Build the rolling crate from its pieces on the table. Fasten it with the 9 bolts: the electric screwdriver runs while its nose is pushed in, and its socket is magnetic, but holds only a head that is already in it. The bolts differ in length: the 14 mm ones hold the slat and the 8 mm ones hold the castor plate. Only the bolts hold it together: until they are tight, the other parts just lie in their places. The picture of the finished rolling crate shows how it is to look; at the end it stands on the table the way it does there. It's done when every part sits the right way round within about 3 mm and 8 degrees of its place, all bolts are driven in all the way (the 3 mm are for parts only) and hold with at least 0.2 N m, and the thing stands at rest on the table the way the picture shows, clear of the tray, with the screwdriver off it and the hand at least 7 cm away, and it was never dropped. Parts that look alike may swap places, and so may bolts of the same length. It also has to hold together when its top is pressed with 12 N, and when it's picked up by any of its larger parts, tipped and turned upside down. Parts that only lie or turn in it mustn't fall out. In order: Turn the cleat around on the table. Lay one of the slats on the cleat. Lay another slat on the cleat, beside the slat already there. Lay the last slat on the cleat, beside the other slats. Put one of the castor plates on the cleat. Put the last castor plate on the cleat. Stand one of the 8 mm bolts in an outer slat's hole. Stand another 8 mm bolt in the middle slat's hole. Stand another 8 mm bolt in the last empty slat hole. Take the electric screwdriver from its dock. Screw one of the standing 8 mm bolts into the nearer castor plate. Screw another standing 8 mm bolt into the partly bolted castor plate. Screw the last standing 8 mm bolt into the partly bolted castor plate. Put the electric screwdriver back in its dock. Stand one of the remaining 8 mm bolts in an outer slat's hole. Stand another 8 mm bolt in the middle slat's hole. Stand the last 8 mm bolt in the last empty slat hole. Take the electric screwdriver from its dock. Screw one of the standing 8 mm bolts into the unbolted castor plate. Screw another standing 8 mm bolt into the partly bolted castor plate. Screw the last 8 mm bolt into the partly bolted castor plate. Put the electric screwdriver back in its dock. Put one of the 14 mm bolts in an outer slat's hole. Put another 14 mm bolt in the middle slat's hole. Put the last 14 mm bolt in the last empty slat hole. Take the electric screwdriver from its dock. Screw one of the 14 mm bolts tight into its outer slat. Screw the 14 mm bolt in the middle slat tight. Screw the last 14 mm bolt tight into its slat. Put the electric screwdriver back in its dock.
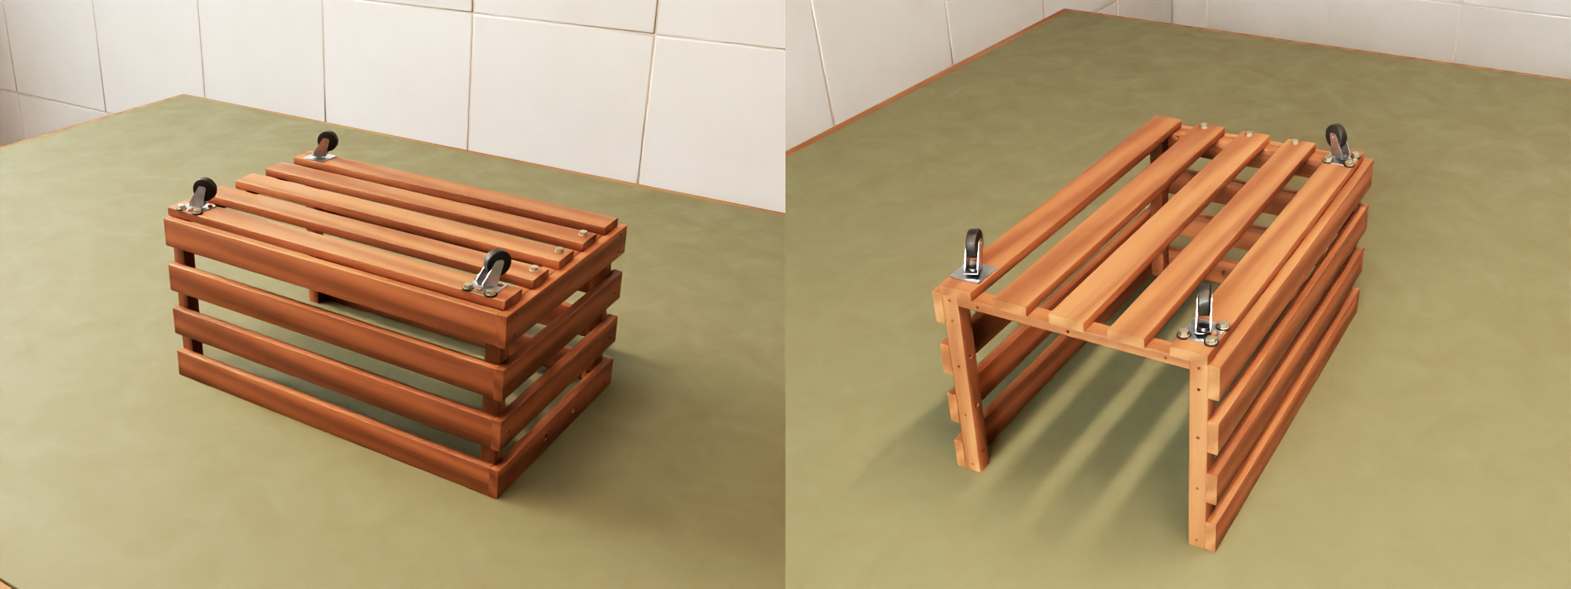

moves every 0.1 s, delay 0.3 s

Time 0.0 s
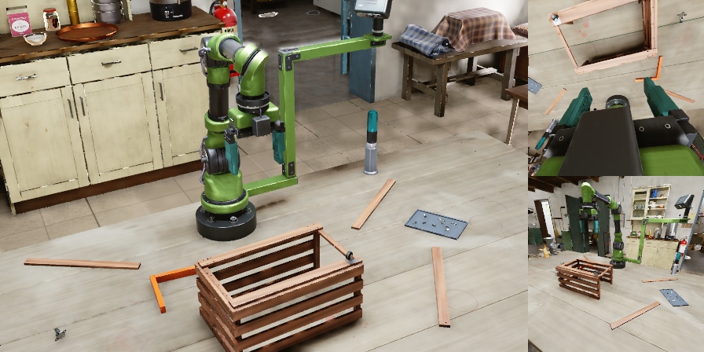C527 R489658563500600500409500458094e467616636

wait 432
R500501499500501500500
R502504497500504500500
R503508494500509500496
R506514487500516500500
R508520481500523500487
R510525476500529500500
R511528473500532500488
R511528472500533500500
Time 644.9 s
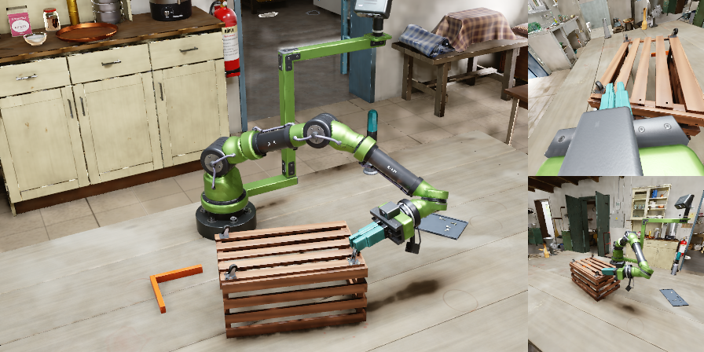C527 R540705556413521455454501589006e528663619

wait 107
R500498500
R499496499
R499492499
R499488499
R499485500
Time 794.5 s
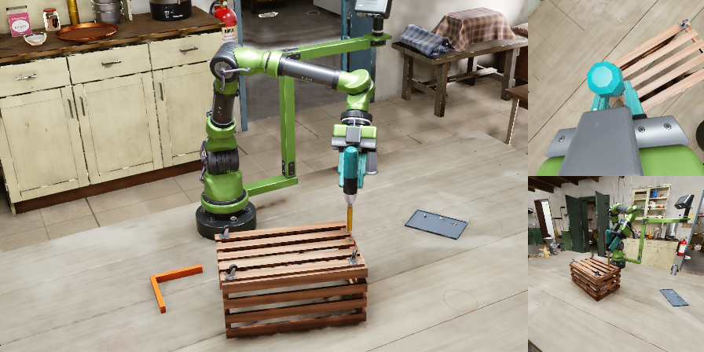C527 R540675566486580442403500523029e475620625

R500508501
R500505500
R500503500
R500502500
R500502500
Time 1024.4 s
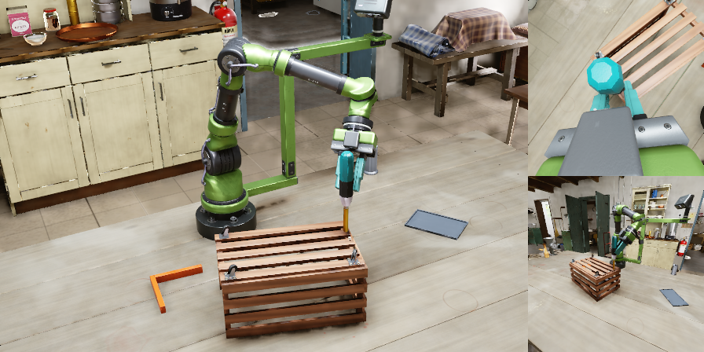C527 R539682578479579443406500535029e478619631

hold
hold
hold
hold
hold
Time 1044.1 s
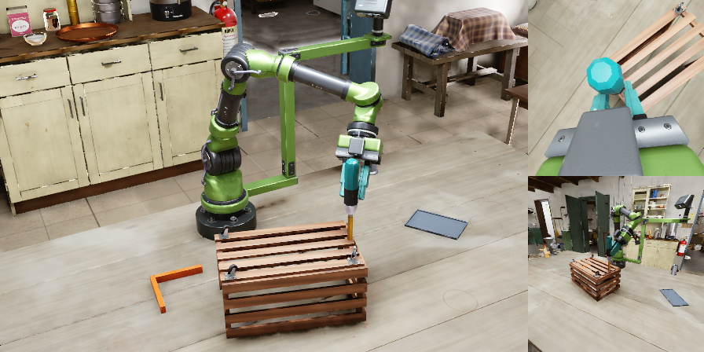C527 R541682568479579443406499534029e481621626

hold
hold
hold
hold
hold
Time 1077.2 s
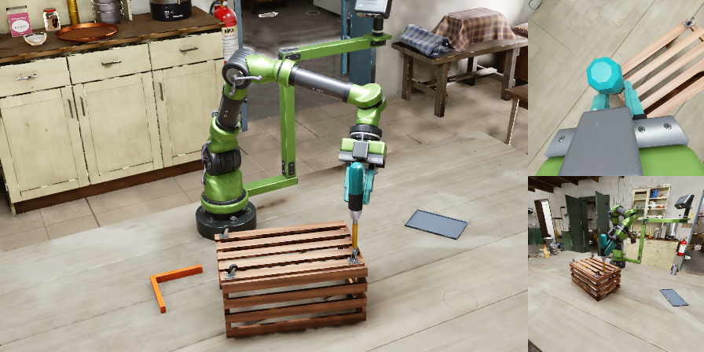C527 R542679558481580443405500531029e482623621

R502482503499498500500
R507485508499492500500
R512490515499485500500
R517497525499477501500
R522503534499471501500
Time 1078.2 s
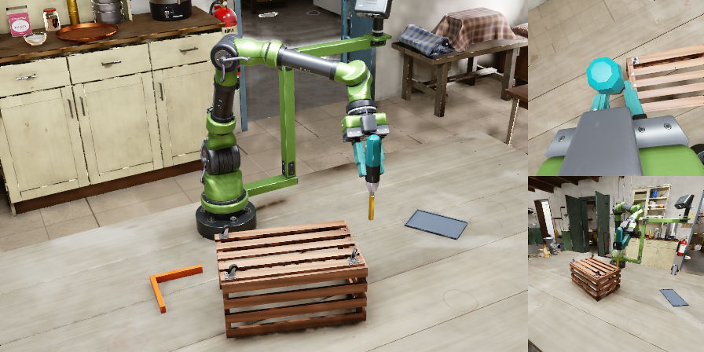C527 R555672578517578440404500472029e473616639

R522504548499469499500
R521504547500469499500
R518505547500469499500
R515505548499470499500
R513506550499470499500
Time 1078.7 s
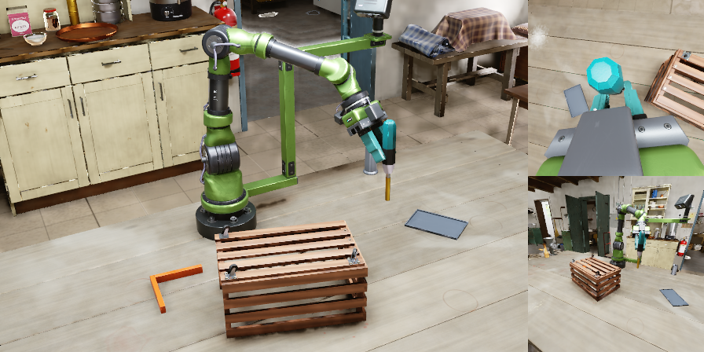C527 R567675605549577460437499422029e467615655

R513506552500469499500
R514506553500469499500
R512505553500469499500
R510505552501469499500
R507507553501469499500
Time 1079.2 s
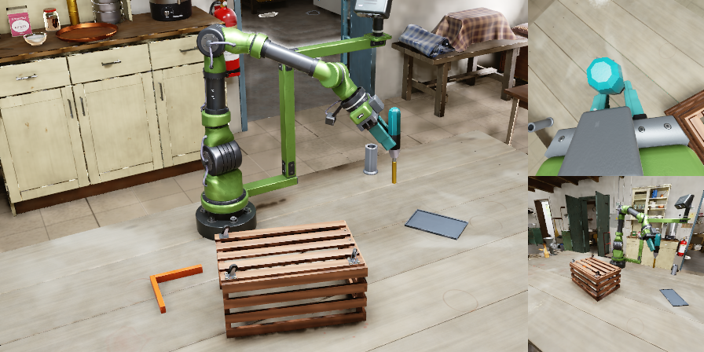C527 R574679633564576493490499401029e464615655

R504508554500469499500
R505506554500469499500
R506504552501469499500
R505504551501469499500
R504503551501468499500
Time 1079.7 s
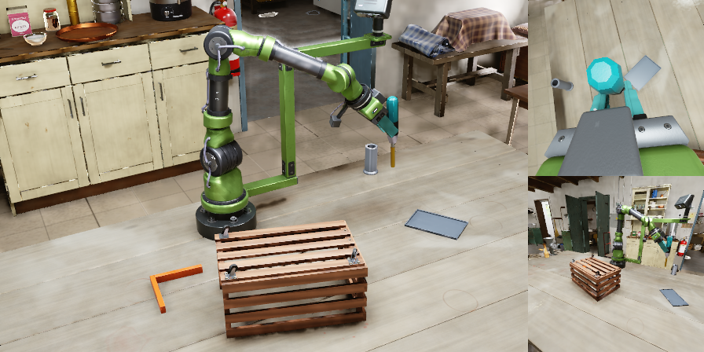C527 R578682662559575530546500411029e470615649

R502503552501467499500e537511475
R501504551502467499500
R501504550502467500500
R499506551502466500500
R495507549502465499500
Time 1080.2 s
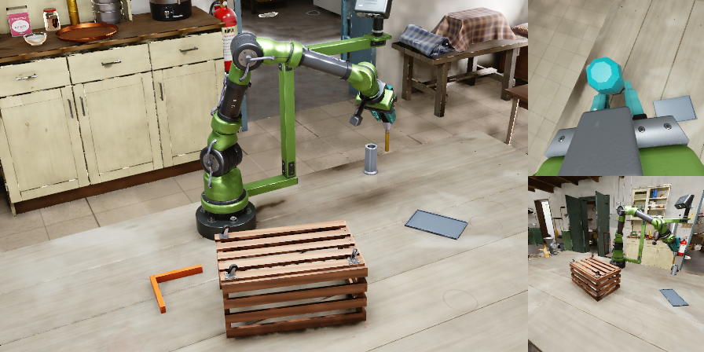C527 R579685690531574560589500454029e489620637

R493508545501466499500
R494510538500471500500
R495515530499478500500
R497519520498487499500
R499521512497494499500
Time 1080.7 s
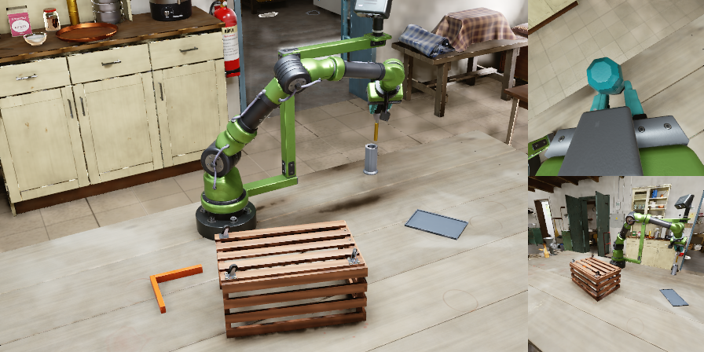C527 R577689715489573568599501515029e516636639

R500522507496498499500
R500523505496499498500
R500523504496500499500
R501521503e507509501
R500517503499500499500
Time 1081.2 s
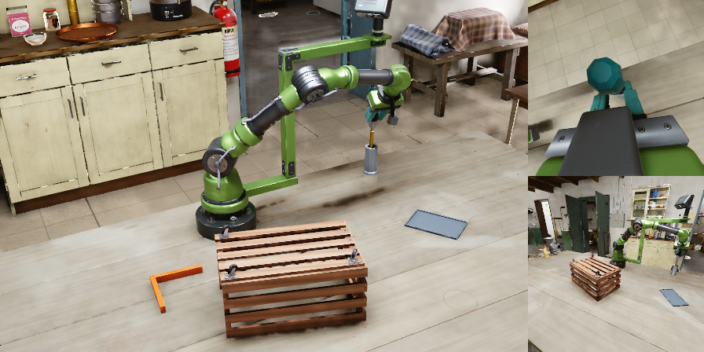C527 R576701722482577561596500528029e523643644

R500513501499500499500
R499508501
R499505500
hold
hold
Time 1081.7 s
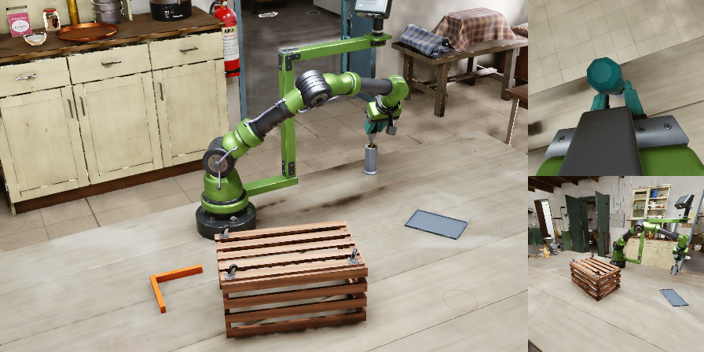C527 R576710723483580558596500528029e525645645

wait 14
R500500500
R500502500
R500505499
R501508499
R502509499
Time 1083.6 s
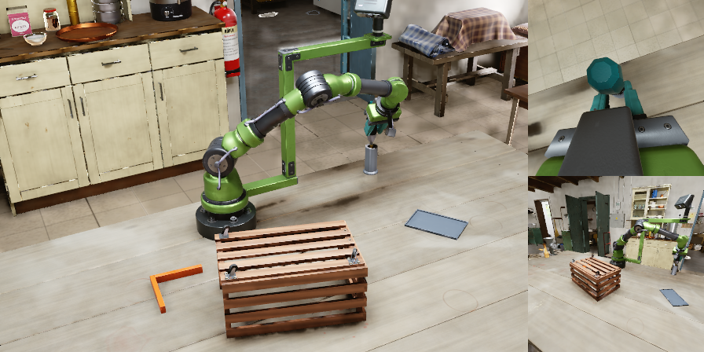C527 R576711723483580558596500528029e525646645

R501509499
R500508499
R499506500
R499504501
R500503500
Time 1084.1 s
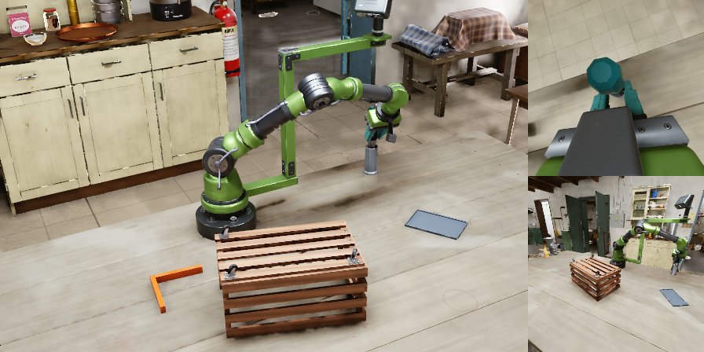C527 R576716723483580558596500528029e527648645

hold
hold
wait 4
R500501501500500500521
hold
hold
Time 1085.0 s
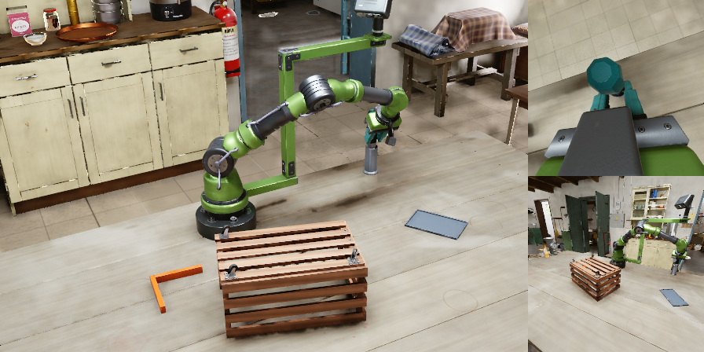C527 R576718723483580558596500528029e527648644

hold
hold
hold
hold
hold
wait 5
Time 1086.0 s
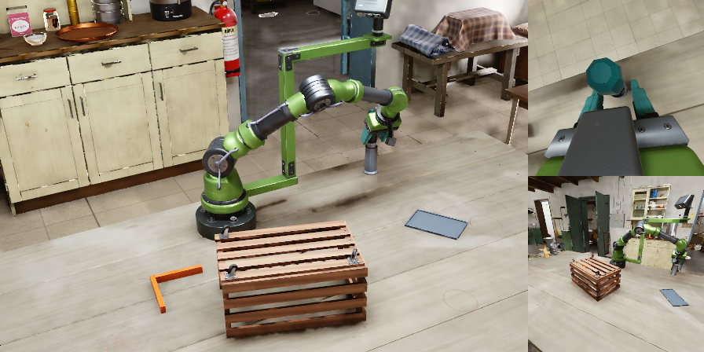C527 R576718723483580558596500528050e527648645

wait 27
R500499499
R501498496
R502496492
R503493488
R505490483
R507488479
R508487478
R506488480
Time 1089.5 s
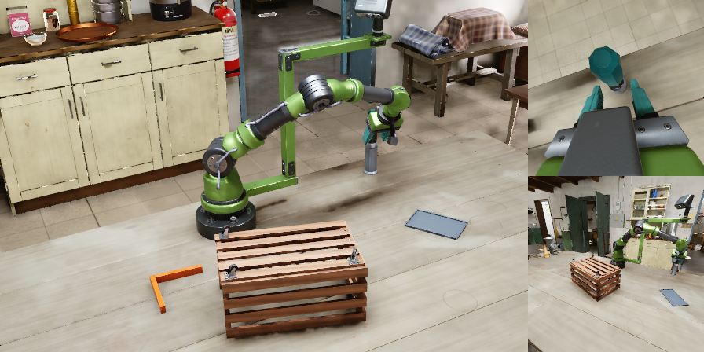C527 R577715718483580558596500528050e526647642

R504491484
R503494489
R502497494
hold
R500500499
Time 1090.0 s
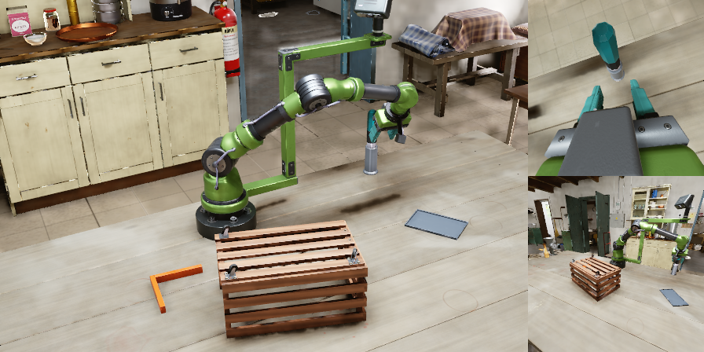C527 R580709708483580558596500528050e524646638

hold
hold
hold
hold
hold
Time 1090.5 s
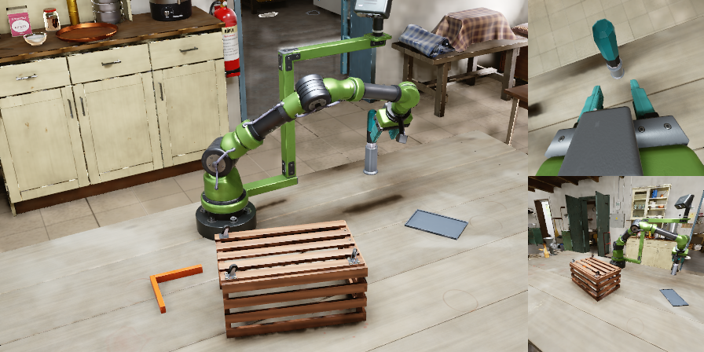C527 R581709708483580558596500528050e524646638

hold
hold
hold
hold
hold
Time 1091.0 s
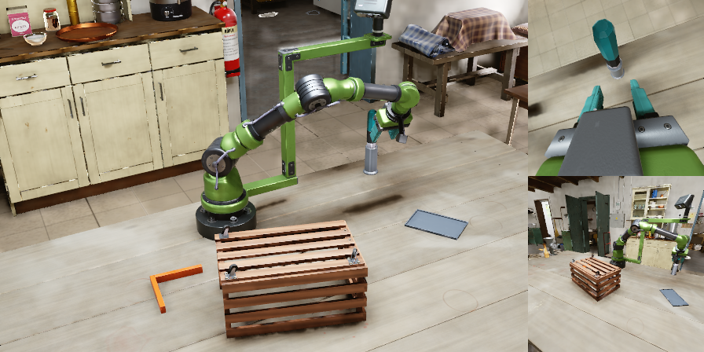C527 R581709708483580558596500528050e524646638

done
